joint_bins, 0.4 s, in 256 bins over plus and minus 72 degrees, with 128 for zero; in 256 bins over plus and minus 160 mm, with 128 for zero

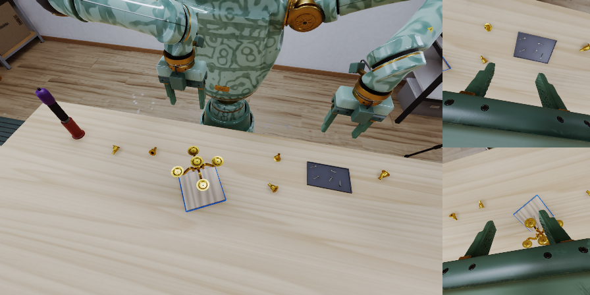R joints 119 22 -97 111 -104 102 -125, 411 -46 268, 0 0 -100, 0 100 0, 74. L joints -12 117 17 119 136 -86 57, 406 374 244, 0 -3 -100, 3 100 -3, 70. Torso joints 280. Base. Camera 830 136 690, -56 -11 -82, -21 98 0

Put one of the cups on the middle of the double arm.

123 147 119 137 123 122 119 92 114 98 133 129 127 134 73 74 128 128 128 128
